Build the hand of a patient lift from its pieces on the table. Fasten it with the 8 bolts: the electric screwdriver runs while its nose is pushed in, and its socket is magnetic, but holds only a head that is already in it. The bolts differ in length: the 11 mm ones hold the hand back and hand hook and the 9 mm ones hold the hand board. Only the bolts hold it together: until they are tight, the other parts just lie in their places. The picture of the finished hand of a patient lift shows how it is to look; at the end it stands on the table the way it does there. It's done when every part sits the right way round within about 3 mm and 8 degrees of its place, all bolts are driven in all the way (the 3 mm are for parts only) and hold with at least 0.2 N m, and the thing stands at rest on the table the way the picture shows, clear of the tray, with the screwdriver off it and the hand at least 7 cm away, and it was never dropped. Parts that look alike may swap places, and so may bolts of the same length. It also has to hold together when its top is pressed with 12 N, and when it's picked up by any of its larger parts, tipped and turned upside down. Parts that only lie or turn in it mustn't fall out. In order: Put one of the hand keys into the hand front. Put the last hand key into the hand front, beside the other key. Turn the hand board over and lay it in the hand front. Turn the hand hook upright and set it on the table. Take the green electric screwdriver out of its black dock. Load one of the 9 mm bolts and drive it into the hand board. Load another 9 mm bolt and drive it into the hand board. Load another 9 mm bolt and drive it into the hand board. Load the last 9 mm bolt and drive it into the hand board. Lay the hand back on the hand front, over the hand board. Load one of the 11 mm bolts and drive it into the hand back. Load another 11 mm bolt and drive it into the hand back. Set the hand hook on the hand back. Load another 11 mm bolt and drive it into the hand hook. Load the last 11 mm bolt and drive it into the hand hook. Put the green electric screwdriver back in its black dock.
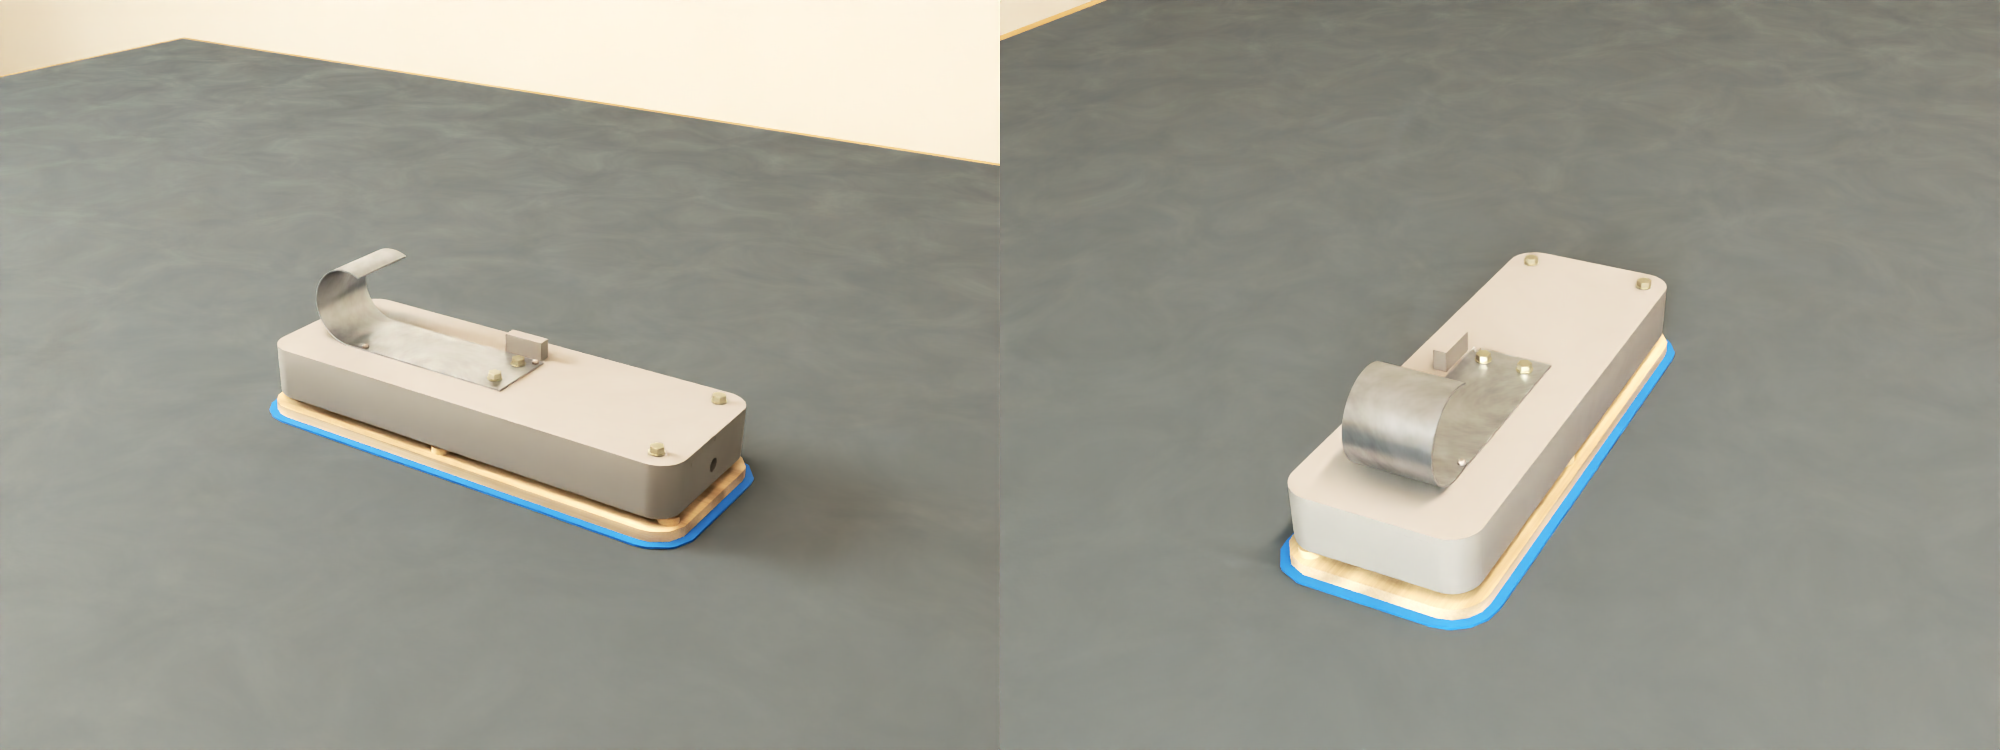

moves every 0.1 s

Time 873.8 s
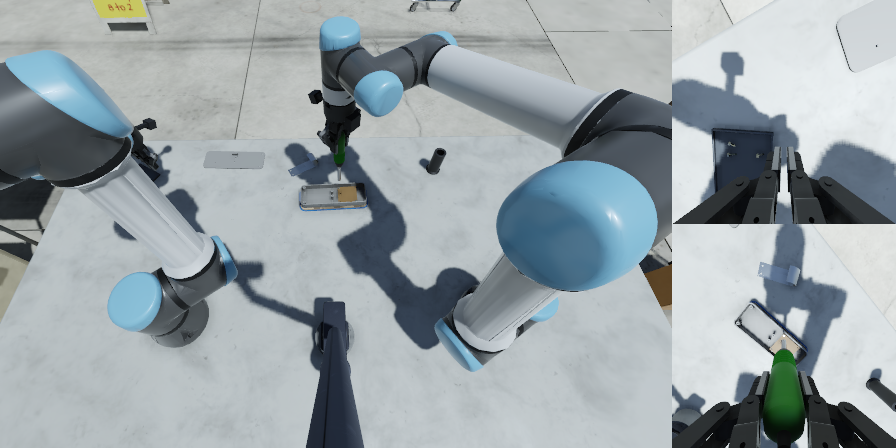C562 R502653393501600500570499571031 L347692408501600504592501460006

L452504506497484500500
L459509505497486501500
L474514503498491501500
L490516501
L498511501
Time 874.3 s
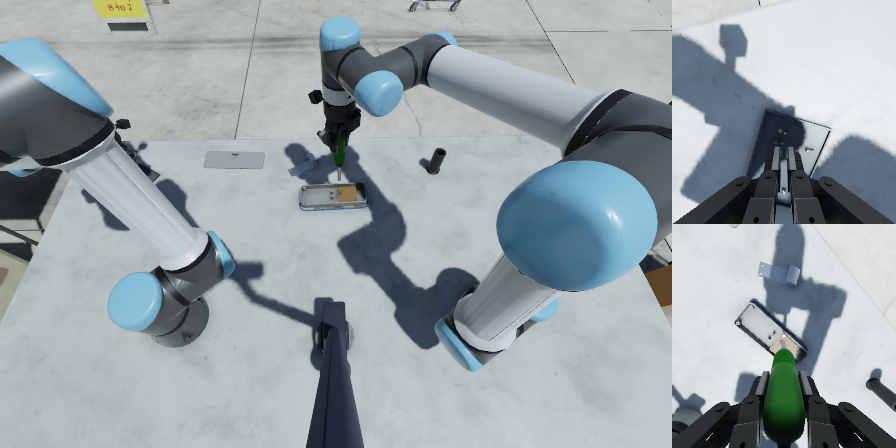C562 R502653393501600500570499571031 L329698410501600500598499480006

hold
hold
hold
L500500500500499500500
hold
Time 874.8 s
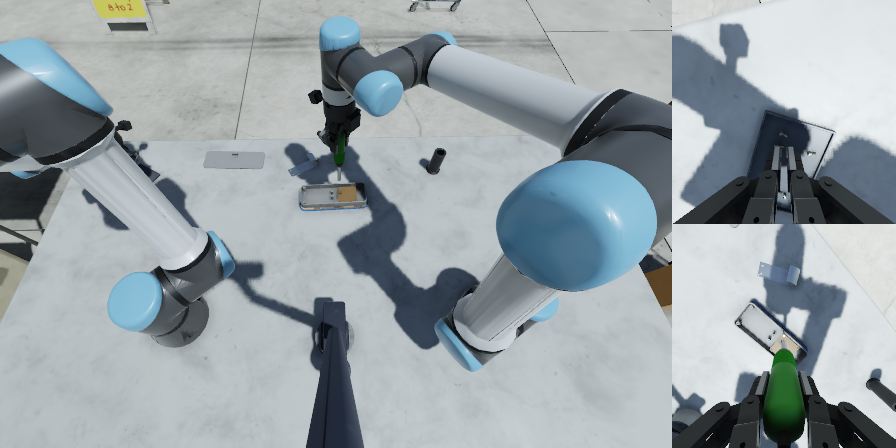C562 R502653393501600500570499571031 L329699410500600500598500480006

L500500500500500500500
hold
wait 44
L500501500500500500509
L501504502500501500500
L502508505500502500500
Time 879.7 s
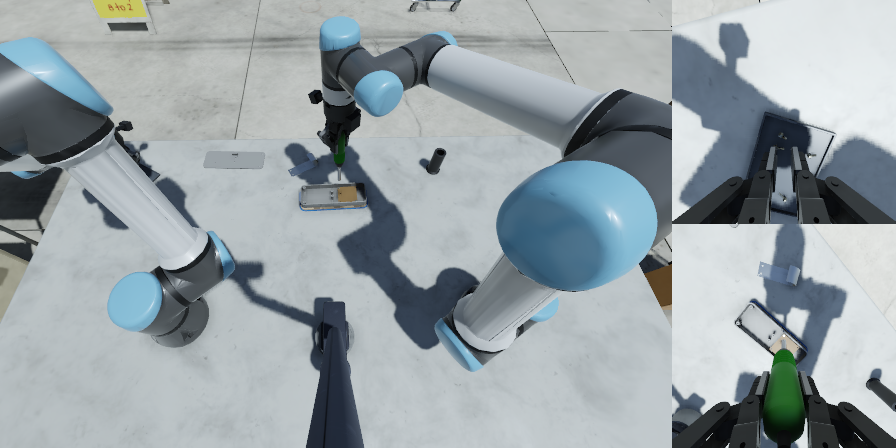C562 R502653393501600500570499571031 L330700411500600500598500479016

L502509507500502500500
L502509507
L501508504500501500500
L501506502
L500505500
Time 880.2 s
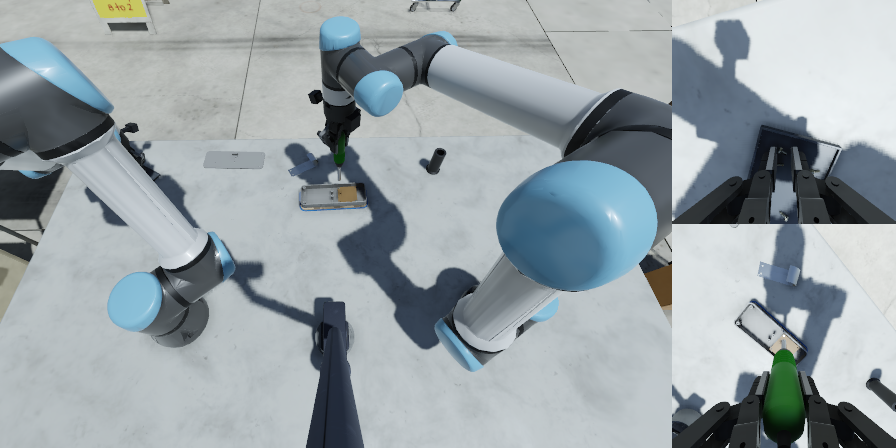C562 R502653393501600500570499571031 L330704413500600500597500477015

L500506499
hold
hold
L500500500500500500485
hold
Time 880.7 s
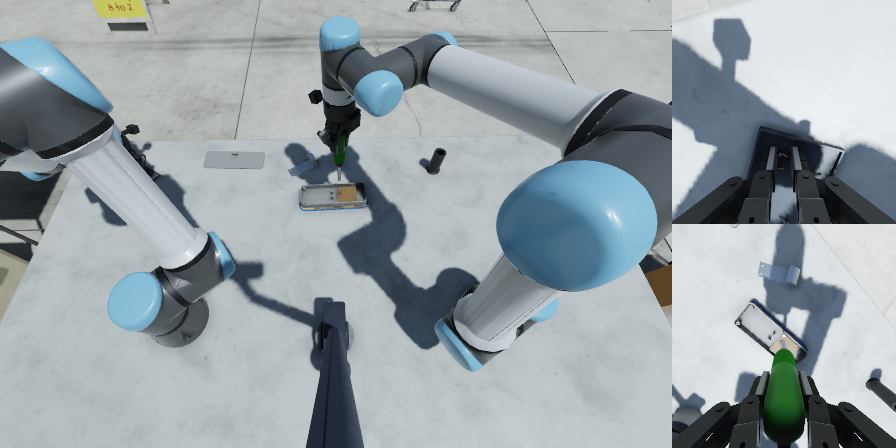C562 R502653393501600500570499571031 L330705413500600500597500478008

hold
hold
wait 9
L500496501
L500492501
L499491499
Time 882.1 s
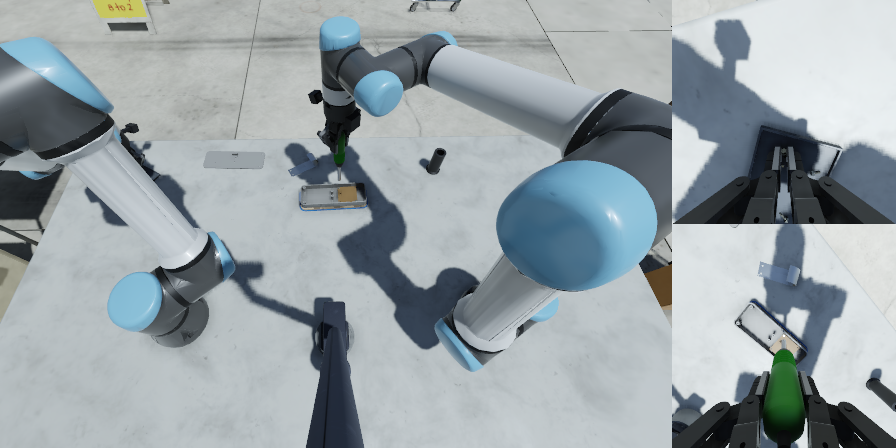C562 R502653393501600500570499571031 L330704413500600500597500478006

L497493495
L495495491
L494498488
L493500487
L494500487
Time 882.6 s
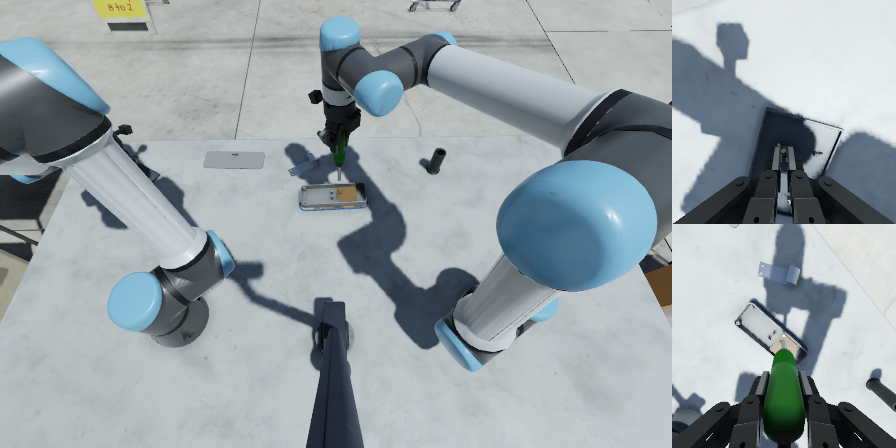C562 R502653393501600500570500571031 L327702408500600500597500477006

L495499490
L497500493
L500505497
L500508499
L500509500
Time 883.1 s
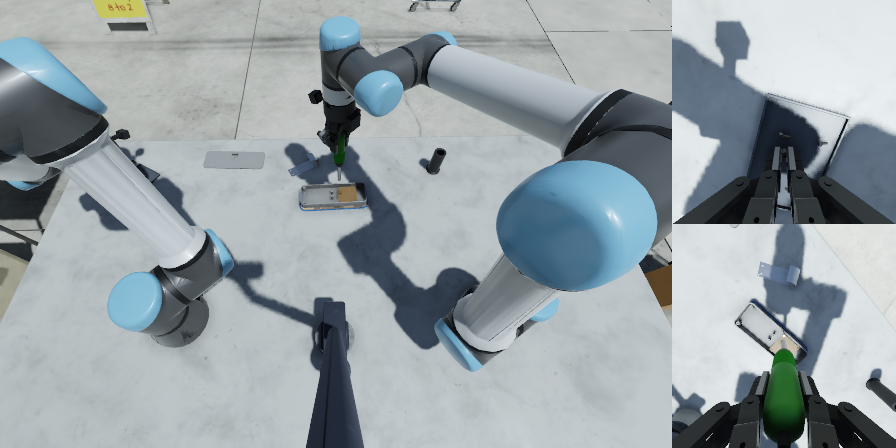C562 R502653393501600500570499571031 L326703405500600500597500478006

L500506500
L500504500
hold
hold
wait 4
L500500500500500500514
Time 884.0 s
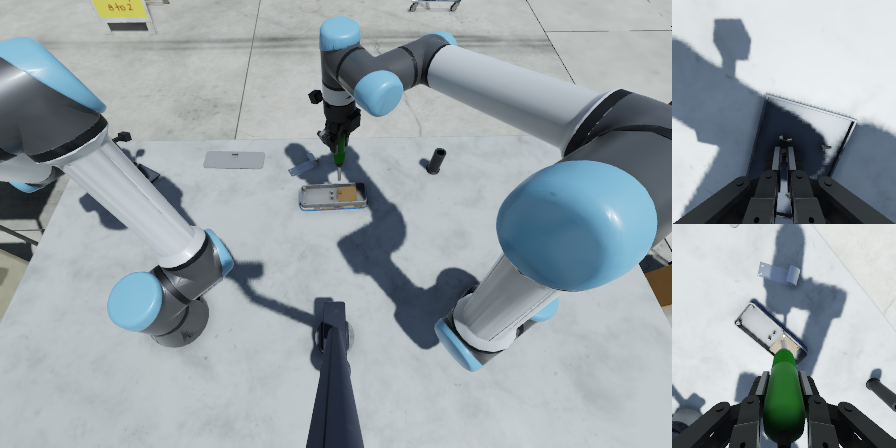C562 R502653393501600500570499571031 L326705405500600500597500478006

L500500500500500500505
hold
hold
hold
L500496499
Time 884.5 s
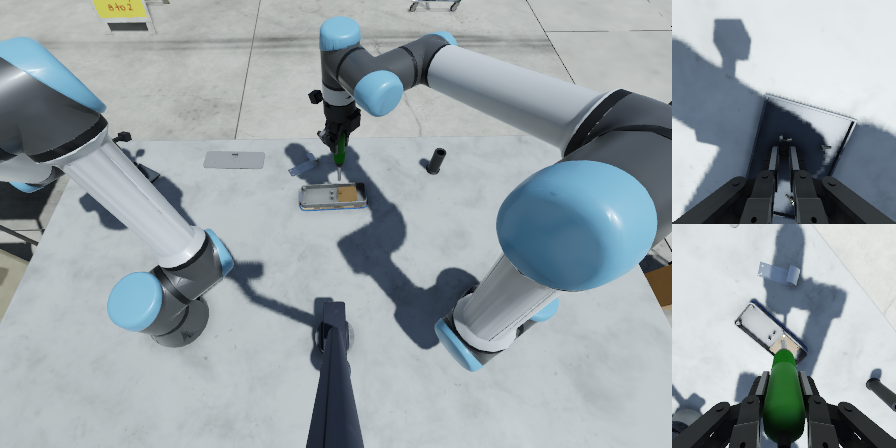C562 R502653393501600500570499571031 L326705405500600500597500478011

L500489497
L498486495
L496487493
L496492494
L498496497
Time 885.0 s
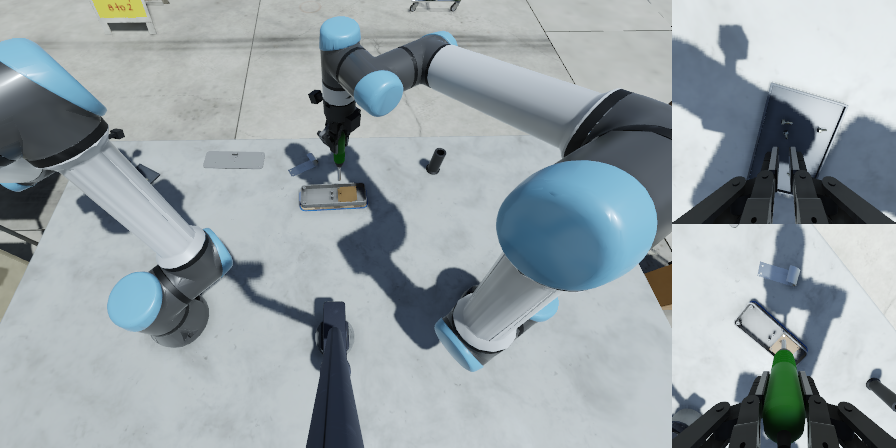C562 R502653393501600500570500571031 L325699402500600500597500478011

hold
L500500500500500500503
L500500500500500500503
L500500500500500500495
hold
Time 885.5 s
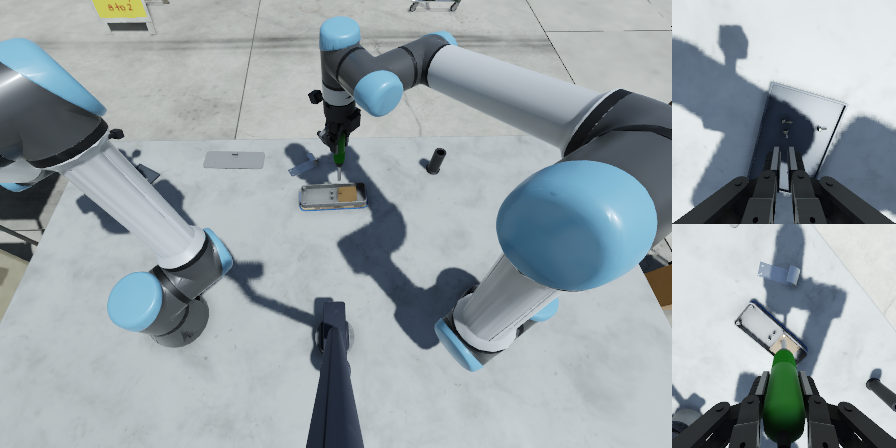C562 R502653393501600500570499571031 L325699402500600500597500478008

hold
hold
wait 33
L501502500500497500500
L503506501500489500500
L505510502500485500500
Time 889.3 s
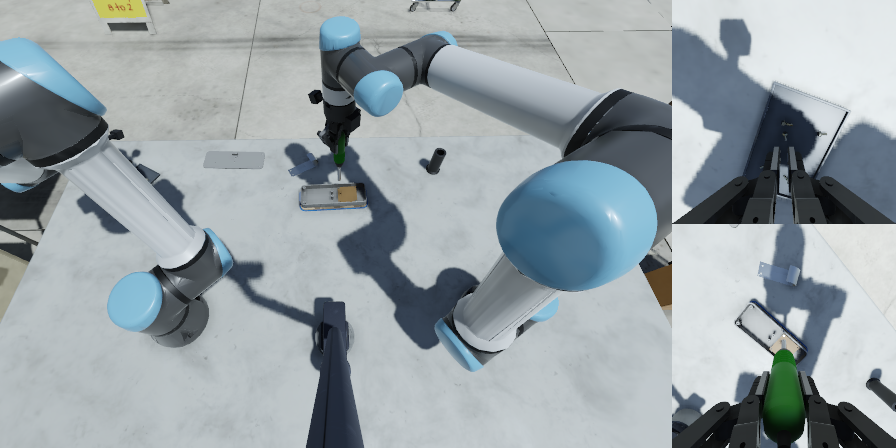C562 R502653393501600500570499571031 L326701403500600500599500488008

L503509502500490500500
L501505500
L500502499
L500501500
hold
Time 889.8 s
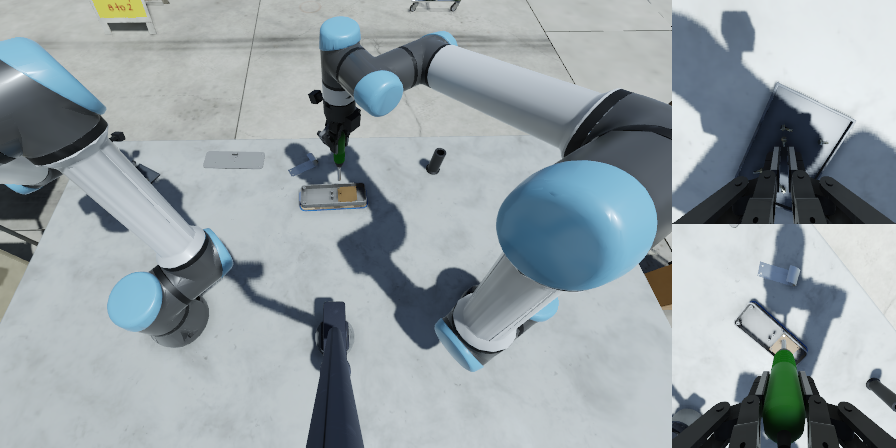C562 R502653393501600500570499571031 L326703403500600500600500494008

hold
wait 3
L499502500
L499503500
L500503501
L500502501
